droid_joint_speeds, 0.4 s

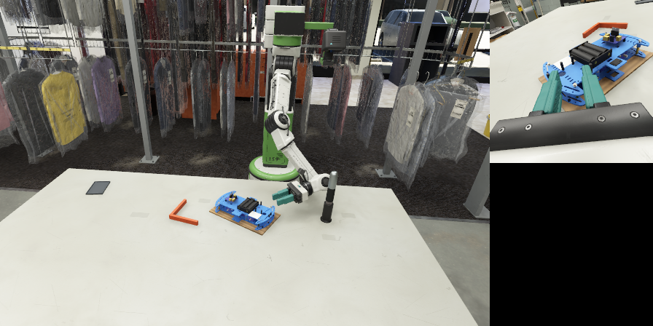R joints 11 59 -128 61 21 -109 -35, 905 -15 82, 44 -88 -17, -90 -45 0, 32. Torso joints 497. Base. Camera 1980 -78 810, -88 -7 -46, -8 100 2

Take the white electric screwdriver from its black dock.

[0.00, 0.01, 0.01, 0.03, 0.00, -0.02, 0.00, 0.66, 0.000, 0.000, 0.000, 0.000]
